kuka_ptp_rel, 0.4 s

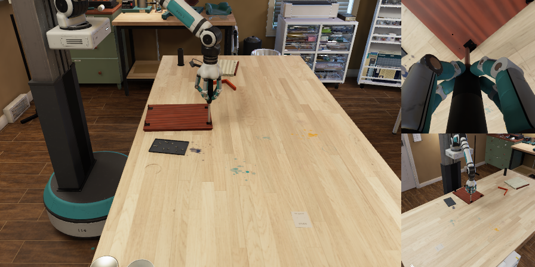R joints 23 64 61 1 56 -21, 691 -265 914, -2 2 -100, 100 -4 -2, 25, tips 0 -20 146, 17 -5 146, 12 16 146, -13 18 146, -21 -7 146. Torso joints 780. Base. Camera 683 -1569 1505, -2 86 -52, 100 2 0

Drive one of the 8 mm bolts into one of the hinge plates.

PTP_REL {A1 -0.01, A2 0.48, A3 -0.18, A4 0.00, A5 -0.30, A6 0.01}
GRIP(10.2)
